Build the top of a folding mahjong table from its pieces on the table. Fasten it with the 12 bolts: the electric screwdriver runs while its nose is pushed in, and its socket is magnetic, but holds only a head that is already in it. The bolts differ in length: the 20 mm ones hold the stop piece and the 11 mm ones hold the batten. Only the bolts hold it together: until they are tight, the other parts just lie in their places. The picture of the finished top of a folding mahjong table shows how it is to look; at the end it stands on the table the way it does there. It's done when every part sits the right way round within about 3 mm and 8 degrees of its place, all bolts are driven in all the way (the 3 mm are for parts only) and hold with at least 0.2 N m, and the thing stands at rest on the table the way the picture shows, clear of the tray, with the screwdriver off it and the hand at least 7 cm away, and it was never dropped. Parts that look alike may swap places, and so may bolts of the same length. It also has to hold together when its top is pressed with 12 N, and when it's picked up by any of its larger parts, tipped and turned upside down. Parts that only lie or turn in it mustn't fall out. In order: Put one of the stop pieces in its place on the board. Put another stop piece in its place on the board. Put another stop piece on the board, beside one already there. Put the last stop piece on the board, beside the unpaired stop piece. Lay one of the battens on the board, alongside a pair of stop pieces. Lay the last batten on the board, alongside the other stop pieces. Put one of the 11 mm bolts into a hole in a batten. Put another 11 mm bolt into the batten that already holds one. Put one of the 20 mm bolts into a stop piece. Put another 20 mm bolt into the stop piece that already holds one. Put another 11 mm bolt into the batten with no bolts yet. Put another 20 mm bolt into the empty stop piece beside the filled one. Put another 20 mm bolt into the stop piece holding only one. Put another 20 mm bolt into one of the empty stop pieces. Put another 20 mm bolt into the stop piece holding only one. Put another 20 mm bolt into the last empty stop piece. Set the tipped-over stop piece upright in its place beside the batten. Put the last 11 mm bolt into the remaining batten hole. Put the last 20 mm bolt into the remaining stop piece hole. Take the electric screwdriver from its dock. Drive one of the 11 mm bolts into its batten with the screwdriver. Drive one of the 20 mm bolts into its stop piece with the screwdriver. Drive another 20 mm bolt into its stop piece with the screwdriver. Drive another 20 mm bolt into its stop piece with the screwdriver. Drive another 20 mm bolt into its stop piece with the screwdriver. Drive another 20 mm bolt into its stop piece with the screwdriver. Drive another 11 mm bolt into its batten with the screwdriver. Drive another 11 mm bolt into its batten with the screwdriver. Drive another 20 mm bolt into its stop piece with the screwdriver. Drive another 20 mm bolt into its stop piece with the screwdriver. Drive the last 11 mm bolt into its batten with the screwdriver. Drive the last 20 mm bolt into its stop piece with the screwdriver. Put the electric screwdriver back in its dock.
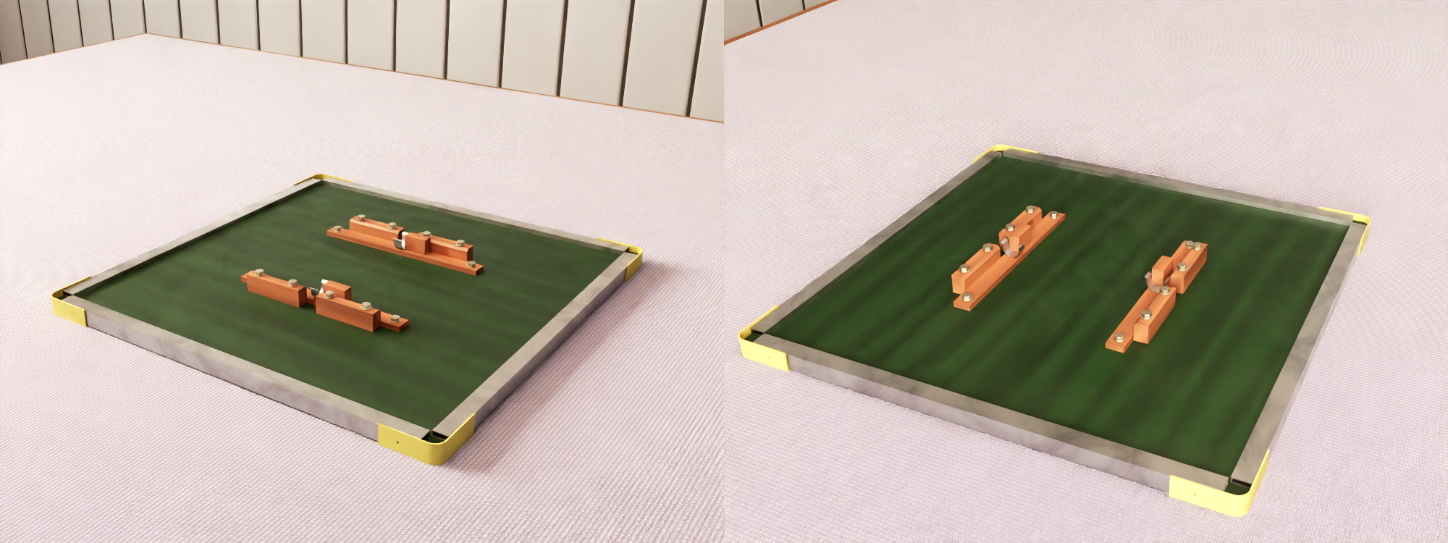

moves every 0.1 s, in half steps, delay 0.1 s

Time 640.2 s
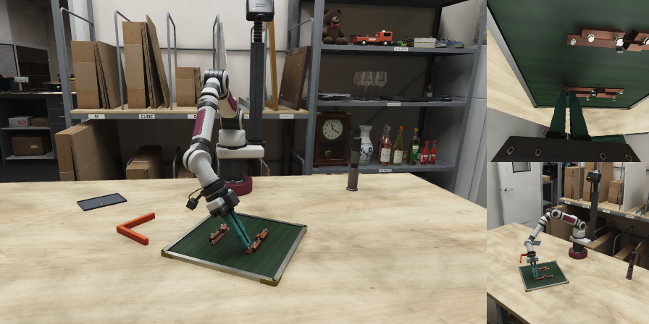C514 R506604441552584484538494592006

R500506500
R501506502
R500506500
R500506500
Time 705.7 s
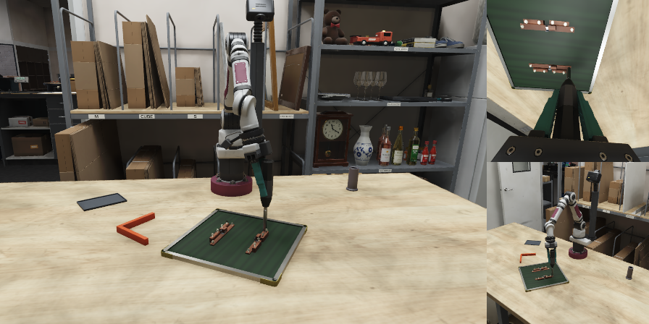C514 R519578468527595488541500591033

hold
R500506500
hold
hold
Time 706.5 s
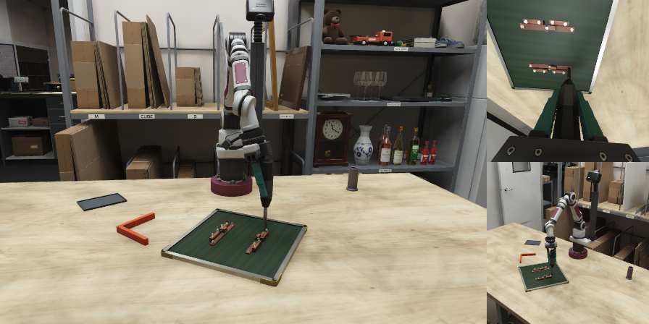C514 R519578468527595488541500591033

hold
hold
hold
hold
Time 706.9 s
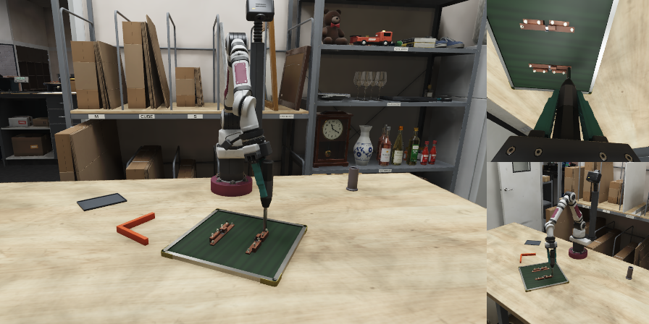C514 R519578468527595488541500591033

R500506500
hold
hold
hold
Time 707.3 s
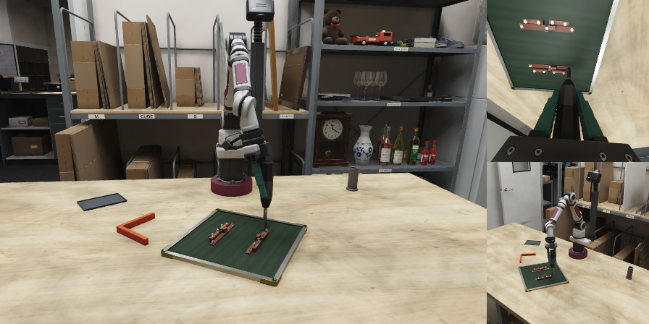C514 R519579468527595488541500591033

hold
hold
R500506500
hold
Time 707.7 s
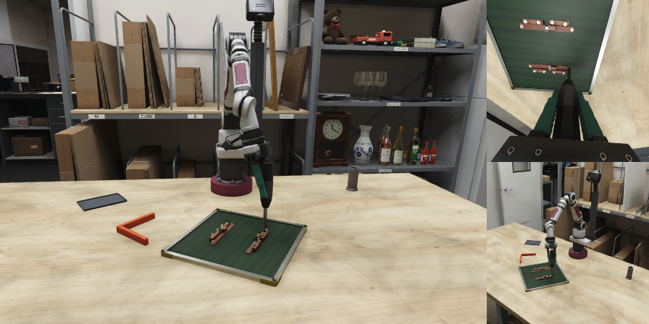C514 R519579468527595488541500591033

hold
hold
hold
hold
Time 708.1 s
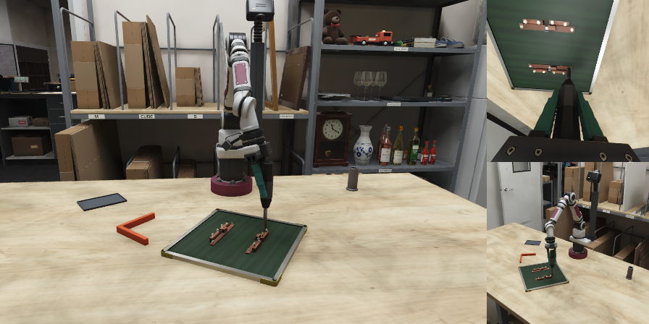C514 R519579468527595488541500591033

R500506500
hold
hold
hold
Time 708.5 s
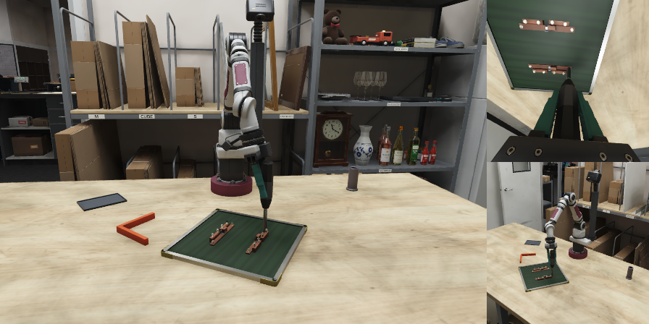C514 R519579468527595488541500591033

hold
hold
hold
R500506500
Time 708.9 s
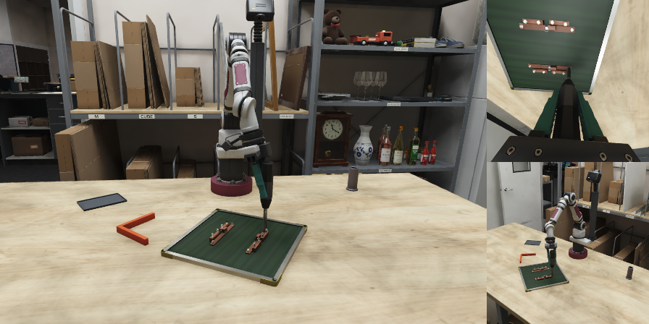C514 R519579468527595488541500591033

hold
hold
hold
hold
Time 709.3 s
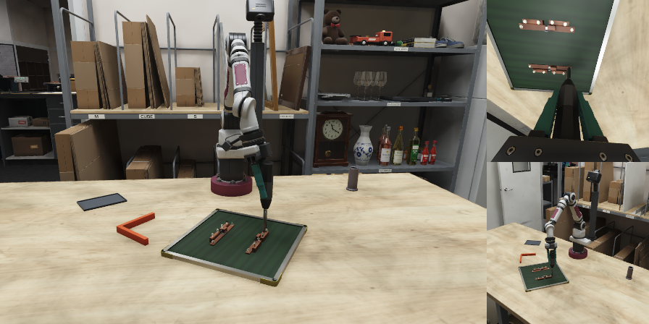C514 R519579468527595488541500591033

hold
hold
hold
hold
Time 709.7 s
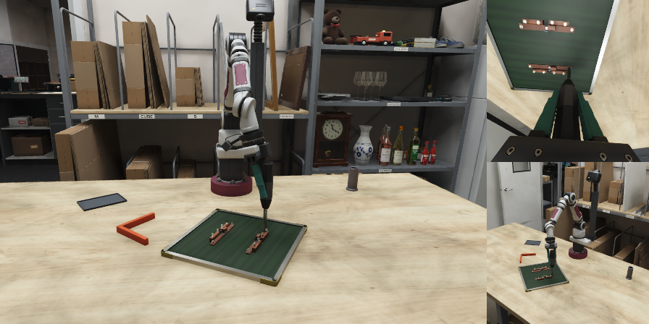C514 R519579468527595488541500591033

R504500501499500503500
R509494501498500507500
R515494501498500513500
R520498504498500518500
